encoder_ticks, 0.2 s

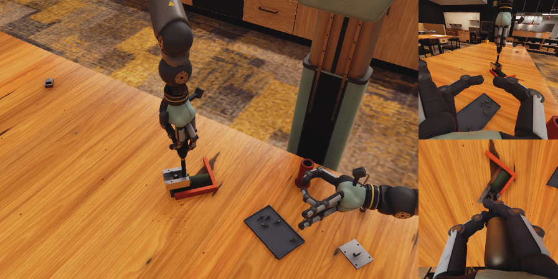R joints 96 33 -123 94 -63 2 64, 531 -229 961, -2 -5 -100, 6 100 -5, 26, tips 0 -6 144, 23 1 146, 0 37 145, -23 0 146. L joints 3 19 3 71 -78 22 81, 484 115 946, 35 -94 0, -94 -35 0, 15, tips 0 17 129, 23 -103 129, 0 -15 131, -23 -102 130. Torso joints 882. Base. Camera 1122 255 1679, -61 -40 -69, -54 84 0
3139,2423,649,3117,1330,2071,2773,26,0,-6,144,23,1,146,0,37,145,-23,0,146,2082,2267,2083,2860,1157,2295,2964,15,0,17,129,23,-103,129,0,-15,131,-23,-102,130,882,0,0,2048

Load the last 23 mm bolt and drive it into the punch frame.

3140,2426,649,3120,1330,2070,2773,11,0,13,133,23,-1,145,0,12,139,-23,0,146,2082,2267,2083,2860,1157,2295,2964,15,0,18,129,23,-102,130,0,-15,131,-23,-103,129,882,0,0,2048
